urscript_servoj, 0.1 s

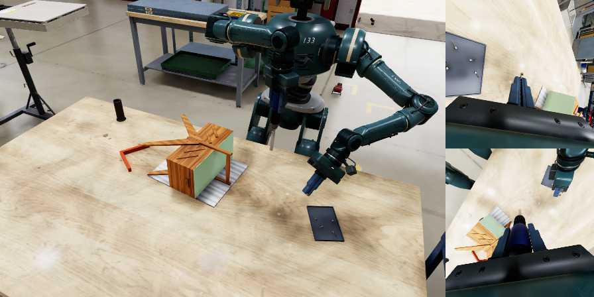R joints 111 0 -91 66 -70 97 -78, 469 59 372, -1 1 -100, 56 83 0, 35. L joints 53 59 -69 105 -123 41 76, 547 217 136, 59 -36 -72, 24 -77 59, 2. Torso joints 412. Base. Camera 1315 269 860, -72 -34 -61, -43 90 1
servoj([1.9307, -0.0017, -1.5876, 1.1567, -1.2231, 1.6961, -1.3639]) # right
rq_move(175) # right
servoj([0.9300, 1.0249, -1.2107, 1.8251, -2.1468, 0.7114, 1.3273]) # left
rq_move(251) # left
set_torso([0.412])
set_base([0.000, 0.000, 0.0000])

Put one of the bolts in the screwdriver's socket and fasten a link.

servoj([1.9327, -0.0015, -1.5868, 1.1566, -1.2226, 1.6977, -1.3636]) # right
rq_move(252) # right
servoj([0.9087, 1.0567, -1.2167, 1.8526, -2.1258, 0.5880, 1.1981]) # left
rq_move(255) # left
set_base([0.000, 0.000, -0.0001])
